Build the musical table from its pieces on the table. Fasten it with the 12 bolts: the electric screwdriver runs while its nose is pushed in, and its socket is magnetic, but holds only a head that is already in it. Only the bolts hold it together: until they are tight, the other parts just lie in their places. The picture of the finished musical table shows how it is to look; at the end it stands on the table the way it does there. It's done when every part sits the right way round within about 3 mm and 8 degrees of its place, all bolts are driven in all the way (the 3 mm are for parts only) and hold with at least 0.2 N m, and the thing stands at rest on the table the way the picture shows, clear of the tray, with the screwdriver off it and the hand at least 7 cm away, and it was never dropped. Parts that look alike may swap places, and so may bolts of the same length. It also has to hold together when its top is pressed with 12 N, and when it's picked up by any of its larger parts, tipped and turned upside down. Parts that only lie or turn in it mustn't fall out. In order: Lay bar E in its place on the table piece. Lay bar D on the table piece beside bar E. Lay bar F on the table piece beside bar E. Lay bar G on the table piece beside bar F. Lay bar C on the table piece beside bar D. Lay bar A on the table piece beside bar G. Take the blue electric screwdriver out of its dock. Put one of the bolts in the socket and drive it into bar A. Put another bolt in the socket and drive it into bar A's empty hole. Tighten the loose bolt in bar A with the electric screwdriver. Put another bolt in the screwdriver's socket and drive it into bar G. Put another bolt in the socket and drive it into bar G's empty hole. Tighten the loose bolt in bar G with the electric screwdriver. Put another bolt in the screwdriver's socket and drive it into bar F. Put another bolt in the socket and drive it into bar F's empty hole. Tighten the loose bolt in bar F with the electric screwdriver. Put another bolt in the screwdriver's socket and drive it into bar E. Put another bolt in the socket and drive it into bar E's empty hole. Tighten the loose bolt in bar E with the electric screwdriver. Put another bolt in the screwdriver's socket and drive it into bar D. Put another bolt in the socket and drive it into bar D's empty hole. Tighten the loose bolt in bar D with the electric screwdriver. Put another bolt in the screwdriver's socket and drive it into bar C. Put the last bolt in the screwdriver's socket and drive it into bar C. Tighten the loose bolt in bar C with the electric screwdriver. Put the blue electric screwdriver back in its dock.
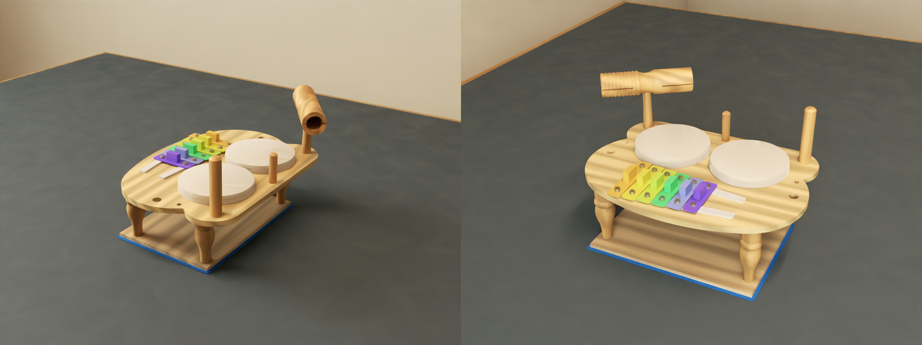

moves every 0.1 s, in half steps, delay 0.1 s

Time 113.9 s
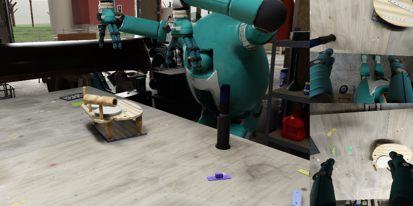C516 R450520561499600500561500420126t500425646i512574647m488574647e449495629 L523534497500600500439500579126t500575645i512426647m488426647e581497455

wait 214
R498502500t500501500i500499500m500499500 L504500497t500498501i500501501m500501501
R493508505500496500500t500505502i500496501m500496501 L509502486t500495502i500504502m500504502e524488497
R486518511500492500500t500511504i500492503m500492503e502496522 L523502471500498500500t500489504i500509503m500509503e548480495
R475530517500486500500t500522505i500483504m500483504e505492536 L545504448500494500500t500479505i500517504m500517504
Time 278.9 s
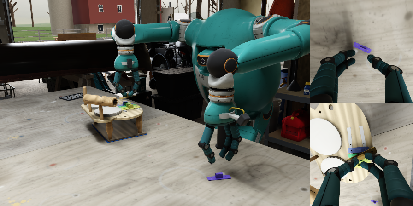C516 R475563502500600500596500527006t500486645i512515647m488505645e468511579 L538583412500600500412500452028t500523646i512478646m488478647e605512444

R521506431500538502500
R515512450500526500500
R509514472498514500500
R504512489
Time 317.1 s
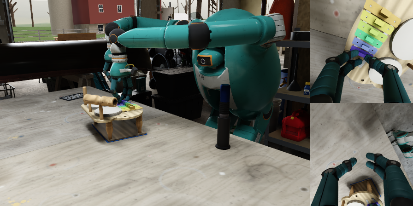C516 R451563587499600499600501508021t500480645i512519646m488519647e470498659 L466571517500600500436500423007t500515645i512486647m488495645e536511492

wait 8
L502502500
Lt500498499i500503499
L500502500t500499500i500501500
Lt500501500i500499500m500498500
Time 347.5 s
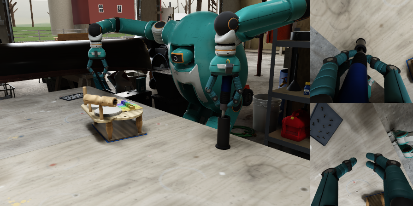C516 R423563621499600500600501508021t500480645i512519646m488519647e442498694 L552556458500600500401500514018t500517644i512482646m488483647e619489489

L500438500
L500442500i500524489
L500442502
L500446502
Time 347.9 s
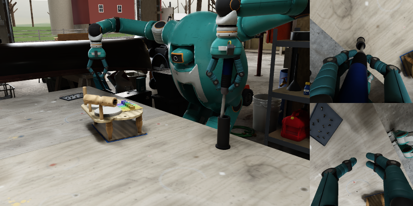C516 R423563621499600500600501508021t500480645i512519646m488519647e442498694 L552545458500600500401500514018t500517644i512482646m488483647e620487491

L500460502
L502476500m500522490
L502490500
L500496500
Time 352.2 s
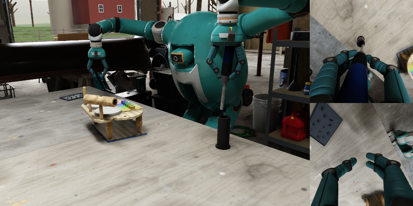C516 R423563621499600500600501509021t500480645i512519646m488519647e442498694 L552539458499600500401499514018t500517644i512482646m488483647e620486491

R466512513500474500500 Lt500475488
R447520521500460500500
R434524525500450500500
R426528527500446500500
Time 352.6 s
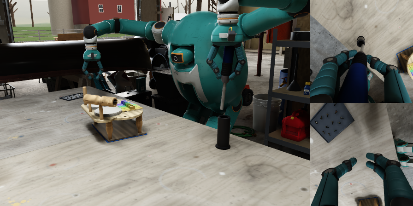C516 R410568626500600500591500541021t500480645i512519646m488519647e442500694 L552539458499600500401499514018t500517645i512482646m488483647e620486491

R423526525500444502500
R425524523500446502500
R438520516500454500500
R458516512500468500500 Lm500521491
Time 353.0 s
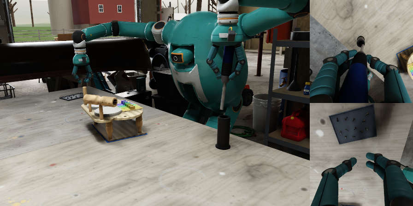C516 R397573630501600500573500569021t500480645i512519646m488519647e440505691 L552539458499600500401499514018t500517645i512482646m488483647e620486491

R477510509500482502500
hold
hold
hold
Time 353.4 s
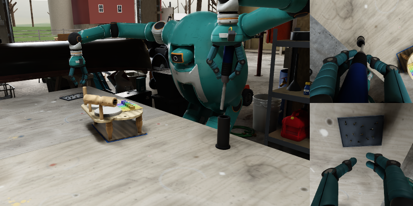C516 R394574632500600500567500574021t500480645i512519646m488519647e439505690 L552539458499600500401499514018t500517645i512482646m488483647e620486491

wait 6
Rt500497501i500503501m500503501
Rt500484505i500516504m500516504
Rt500468505i500533504m500536504
Rt500454500i500547500m500543500
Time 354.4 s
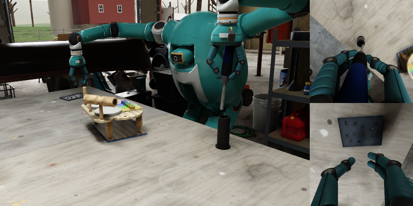C516 R394574632500600500567500574064t500459651i512540651m488541651e439505690 L552539458499600500401499514018t500517645i512482646m488483647e620486491

Rt500459496i500537497m500540496
Rt500475495i500526495m500525495
Rt500488497m500513497 Li500525487
Rt500496498
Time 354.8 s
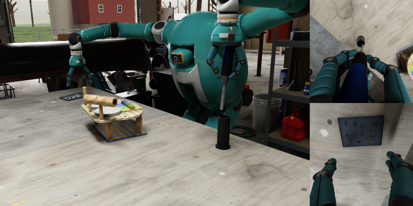C516 R394574632500600500567500574126t500427646i512572647m488572647e439505690 L552539458499600500401499514018t500517645i512482646m488483647e620486491

Rt500498499
hold
hold
hold
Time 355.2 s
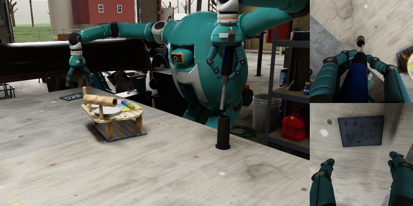C516 R394574631500600500567500574126t500425645i512574646m488574647e439505690 L552539458499600500401499514018t500518645i512483646m488483647e620486491

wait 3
Rt500502500i500499500m500499500 L496498503
Rt500506502i500496501m500496501 L490498510500496502500
R500502502t500512504i500490503m500491503 L478498523503492504500
R500504502t500523505i500482504m500483504 L459498539507488503500
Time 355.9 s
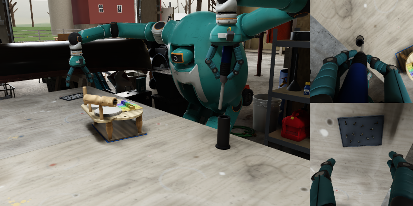C516 R394574632500600500567500574123t500430647i512570647m488570648e439505690 L550539461498600501401498511018t500518645i512483646m488483647e619487490

R498506502t500522504i500483504m500483504 L443496552507484505500
R498506502t500526502i500480503m500480503 L437494561509480504500i500526487
R500506502t500515500i500488501m500487501 L438492565509480504500
R500506502t500514498i500488500m500488500 L438494567509480504500
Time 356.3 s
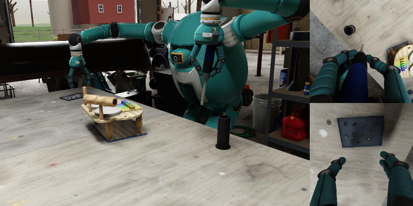C516 R394575632500600500567500574074t500458651i512549652m488549652e440506690 L537538474494600507400495497018t500518645i512483646m488483647e612490486

R500506500t500506497i500493498m500493498 L438496567511480504500
R500506502t500511495i500489497m500489497 L438496567511480504500
R500508502t500508495i500491496m500491496 L436496570511480504500
R500506502t500486498i500507497m500507497 L435494572511480504500
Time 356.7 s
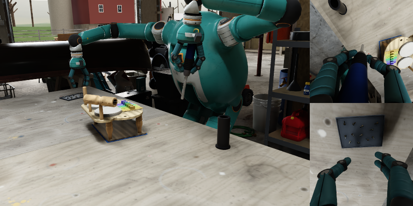C516 R394577632500600500567500574050t500470646i512537649m488537649e440506690 L523537489490599513402493482017t500518645i512483646m488483647e602495482

R500506502t500486499i500507498m500506498 L432494570511480502500
R500506502t500492500i500504499m500503499 L430496569511478502500
R498508502t500507499i500494499m500494499 L432498569511478502500
Rt500519497i500485498m500486498 L434496568511480502500e434508497
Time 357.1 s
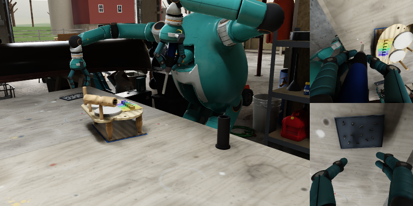C516 R394579633500600500567500574060t500462645i512539647m488539647e440507690 L506537507486597520407494464017t500517645i512483646m488483647e586499479

R500504502t500518496i500486498m500486498 L436494568513482502500
R500506502t500521493i500483496m500483496 L438492567513480504500
R500510502t500510496i500492497m500491497 L441496565513480502500
R498504502t500507496i500493497m500493497 L439492563513480502500
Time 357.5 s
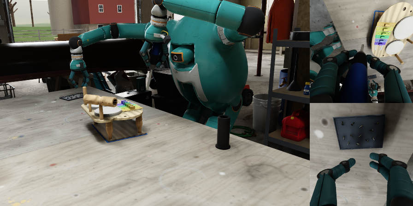C516 R394580633500600500567500574023t500482640i512523643m488523643e440507690 L494536520482595526412496452017t500517645i512483646m488483647e572501480

R498504502t500499498i500500498m500500498 L437494563513480502500
R498504502t500501497i500498497m500498497 L436492566512482500500
R500506500t500497499i500501498m500502498 L436490568512482500500
R500506500t500501498i500499498m500499498 L438490569512482500500
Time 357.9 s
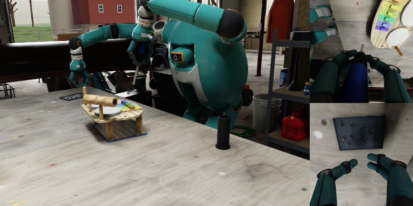C516 R394581633500600500567500574022t500482637i512521640m488521640e440507690 L478534537478592532421502438017t500517645i512483646m488483647e556502484

R500506502t500498499i500502499m500502499 L438494569512480500500
R500504502t500502498i500499499m500499499 L436496568514480499500
R500504502t500498500i500501500m500501500 L438496565514482499500
Rt500501499i500499499m500499499 L441498561512484500500
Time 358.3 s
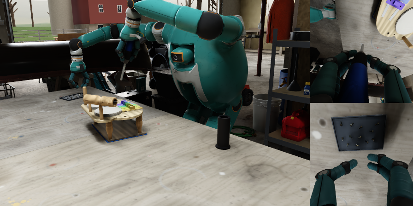C516 R394582634500600500567500574021t500483635i512522639m488522639e440508690 L466533550474589537430509429017t500517645i512483646m488483647e542503491

R500502502t500502498i500498498m500498498 L449504551510488500500e454498527
Rt500503497i500497498m500497498 L466510533506492501500
Rt500504495i500491490m500491490 L483510518
R500496498t500509487i500487485m500487485 L491502508
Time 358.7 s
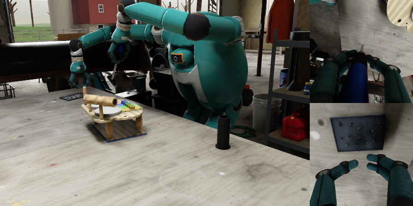C516 R394582634500600500567500574015t500486632i512518636m488518636e440508691 L458535558472587540435513425017t500517645i512483646m488483647e534504495

Rt500508487i500490488m500490488 L498504502
Rt500499501i500499501m500499501 L500502500
hold
hold
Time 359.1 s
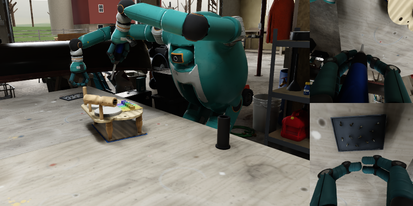C516 R394582634500600500567500574004t500489627i512511629m488511629e440508691 L457536558472587540435513425017t500517645i512483646m488483647e534504495

hold
hold
hold
hold
hold
Li500526486
hold
hold
hold
hold
hold
hold
hold
hold
hold
hold
hold
hold
hold
hold
hold
Lm500520492
hold
hold
hold
hold
hold
hold
hold
hold
hold
hold
hold
hold
Li500527486
hold
hold
hold
hold
hold
hold
hold
hold
hold
hold
hold
hold
hold
hold
hold
Lt500476489
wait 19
Li500527485
hold
R500500500500502500500
R496500501500512500500
R490502500500524500500
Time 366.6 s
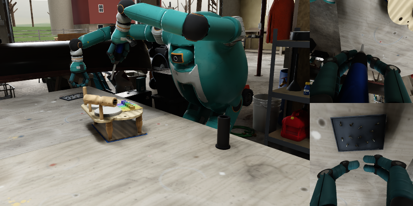C516 R394582634500600500568500573007t500487629i512512631m488512631e440508690 L457535558472587540435513425017t500518645i512483646m488484647e534504495

R480504500500546500500
R472508502500568500500
R468510502500578502500e492506481
R466508505500582502500 Lm500519492
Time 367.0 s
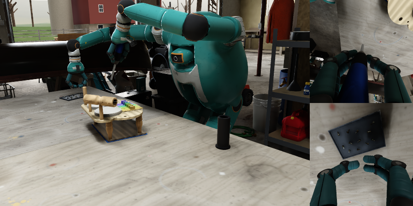C516 R388584634500600500594500533007t500487629i512512631m488512631e438510687 L457536558472587540435513425017t500518645i512483646m488484647e534504495

R468508502500584500500
R472516502500582500500
R473512499500580502500
R478512500500574500500
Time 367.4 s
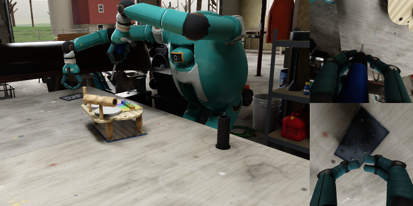C516 R381586634499600500596501472007t500487629i512512631m488512631e436513683 L457536558472587540435513425017t500518645i512483646m488484647e534503496

R486512501500556500500
R496512501500536500500
R500506500500518500500
R500502500
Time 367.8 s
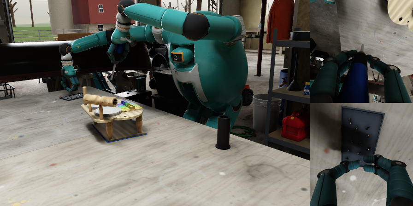C516 R379589635500600500583500444007t500487629i512512631m488512631e436515681 L457535558472587540435513425017t500518645i512483646m488484647e534503496

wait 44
Lm500519493
hold
hold
hold
hold
hold
hold
hold
hold
hold
hold
hold
hold
Lm500519492
hold
hold
hold
hold
hold
hold
hold
hold
hold
hold
hold
hold
hold
hold
hold
hold
R503502504500496500500t500501500i500499500m500499500
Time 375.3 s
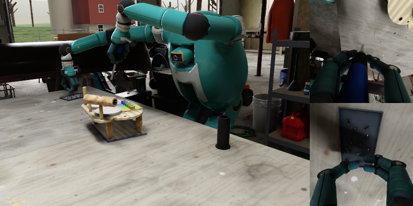C516 R379589634500600500583500444007t500487629i512512631m488512631e436515681 L457535558472587540435513425017t500518645i512483646m488484647e534503496

R509506513500486500500
R517512523500476500500t500505500i500495500m500495500
R525520534500464500500i500495500m500495500
R530524539500458500500t500504500i500495500m500495500
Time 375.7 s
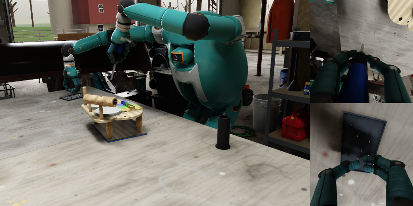C516 R384592640500600500593500464000t500492630i512508631m488508631e438514686 L457535558472587540435513425017t500518645i512483646m488484647e534503496

R528524537500460500500i500498500m500498500
R520524529500470500500t500501499i500498499m500498499
R511522514500484500500t500502498i500498498m500497498 Li500528484
R505516503500494500500
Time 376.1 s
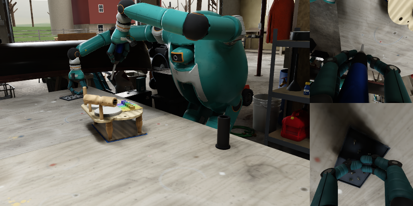C516 R387597645499600500598501482000t500493628i512505630m488505630e440513692 L457535558472587540435513425017t500518645i512483646m488484647e534503496

R498506500i500498499m500498499
R496502499i500499500
R493500495
R489500494t500501500
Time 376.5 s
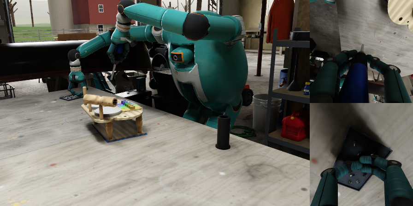C516 R387597645499600500598501482000t500494628i512505629m488504630e440514691 L457535558472587540435513425017t500518645i512483646m488484647e534503496

R484498491
R484496491
R491490494i500499500
R494484491
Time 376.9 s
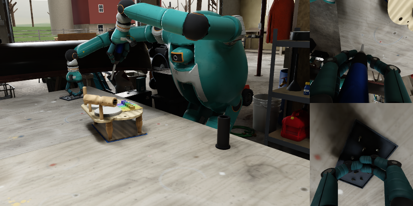C516 R384596643500600500598501482000t500494628i512505630m488504630e439515688 L457536558472587540435513425017t500518645i512483646m488484647e534503496

R495476483
R494474471
R488472460
R486476458
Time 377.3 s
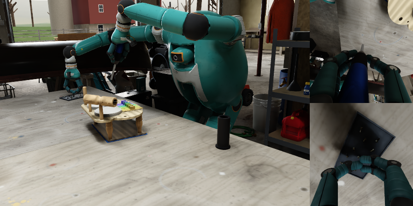C516 R382591637499600500598501482000t500494628i512504630m488504630e437515684 L457535558472587540435513425017t500518645i512483646m488484647e534503496

R487482466
R492490479
hold
R500498498
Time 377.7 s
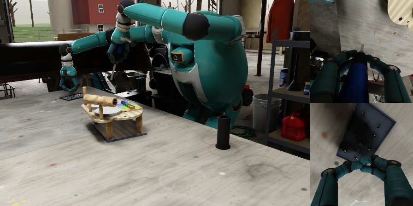C516 R380588632499600500598501482000t500494628i512504630m488504630e435515680 L457535558472587540435513425017t500518645i512483646m488484647e534503496

hold
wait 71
R500500500500502500500
R498496502500512500500
R493492507500524500500
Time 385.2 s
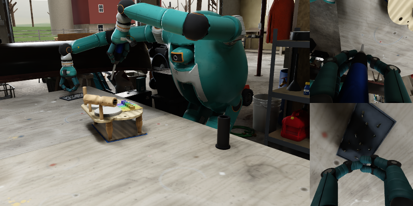C516 R380588632499600500598501480000t500494628i512504630m488504630e435515680 L457535558472587540435513425017t500518645i512483646m488484647e534503496

R484490522500546500500t500500499i500501500m500501500
R478492533500564500500t500497501i500504501m500504501
R472500536500572500500t500494501i500506501m500506501
R472508532500570500500
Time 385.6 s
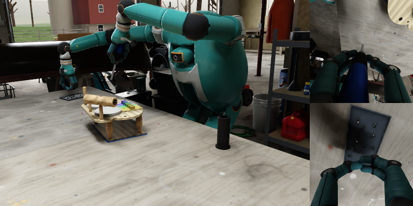C516 R376586637499600501583501445000t500493629i512506630m488506630e435515680 L457535558472587540435513425017t500518645i512483646m488484647e534503496

R482512522500552500500i500504500m500504500
R490512512500534500500t500498500
R497506505500516502500
hold
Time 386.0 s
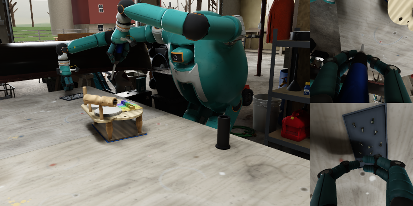C516 R372589641500600500559500419006t500488629i512511631m488511630e435516680 L457536558472587540435513425017t500518645i512483646m488484647e534503496

R500500500500500500500
hold
hold
hold
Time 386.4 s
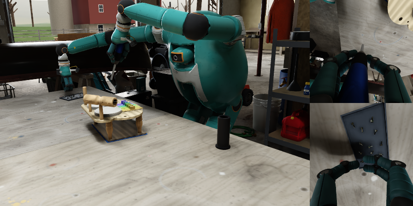C516 R372589641500600500559501419007t500487629i512511631m488511630e435516679 L457535558472587540435513425017t500518645i512483646m488484647e534503496

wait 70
R503502504
R507508507500502500500e502492510
R514516509500504500500
R523522514500506500500
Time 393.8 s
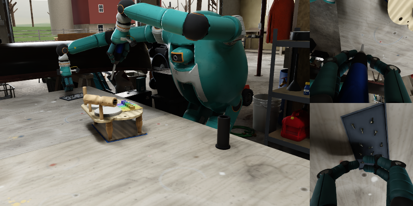C516 R374591643499600501558501418007t500487629i512511631m488511630e436515681 L457536558472587540435513425017t500518645i512483646m488484647e534504495

R525526515500506500500
R521528514500506500500
R514524509
R507518503
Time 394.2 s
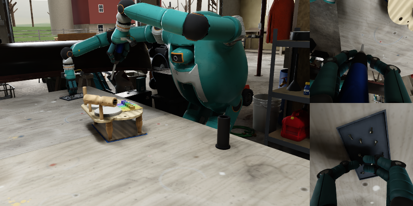C516 R378596645499600501554501416007t500487629i512511631m488511630e438516686 L457535558472587540435513425017t500518645i512483646m488484647e534504495

R502510500
R500506500
R500502500
hold
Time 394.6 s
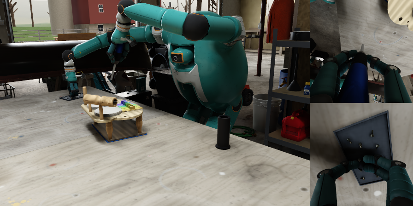C516 R379598645499600501554501416006t500487629i512511630m488511630e437517686 L457535558472587540435513425017t500518645i512483646m488484647e534504495

hold
hold
hold
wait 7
R498500500
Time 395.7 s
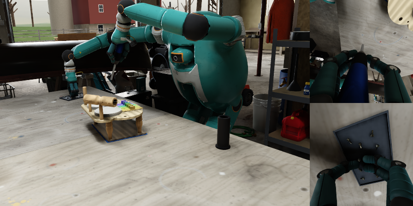C516 R379598645499600501554501416006t500487629i512511630m488511630e437517686 L457535558472587540435513425017t500518645i512483646m488484647e534504495

Rt500504500i500496500m500496500
Rt500505500i500495500m500495500
Rt500505500i500495500
Rt500504500i500495500m500495500
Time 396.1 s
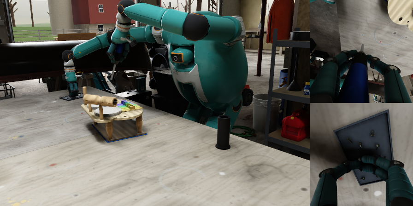C516 R379598645499600501554501416000t500492629i512507631m488507630e437517685 L457535558472587540435513425017t500518645i512483646m488484647e534504495

Rt500499500i500499500m500499500
Rt500502499i500498499m500498499
Ri500498499m500498499
hold
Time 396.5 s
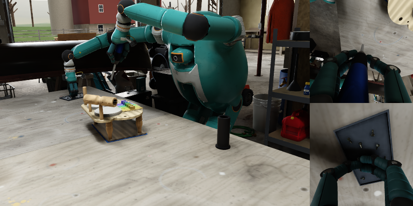C516 R379598645499600501554501416000t500493629i512505630m488505630e437517685 L457535558472587540435513425017t500518645i512483646m488484647e534504495

hold
Rt500502499
R500498500
R498494500
